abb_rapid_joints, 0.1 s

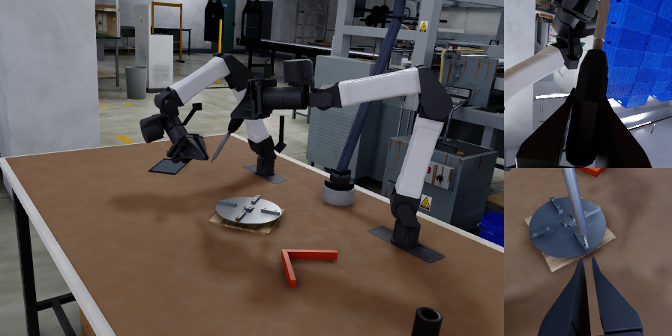R joints -7 24 98 74 34 59, 385 -176 141, -5 84 -54, 96 18 19, 10. L joints 49 -7 113 -8 77 -3, 344 -80 278, 46 -88 -14, 88 47 2, 29. Camera 1032 922 531, -57 -76 -31, -81 58 6
T_ROB_R: MoveAbsJ [-6.8,23.9,97.6,73.8,34.4,58.5], vmax, fine, tool0;
T_ROB_R: g_MoveTo 10.4;
T_ROB_L: MoveAbsJ [48.7,-6.7,113.1,-8.3,76.8,-3.2], vmax, fine, tool0;
T_ROB_L: g_MoveTo 28.6;

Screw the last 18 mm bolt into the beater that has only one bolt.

T_ROB_R: MoveAbsJ [-7.1,24.1,97.2,74.5,34.4,57.8], vmax, fine, tool0;
T_ROB_L: g_MoveTo 18.0;
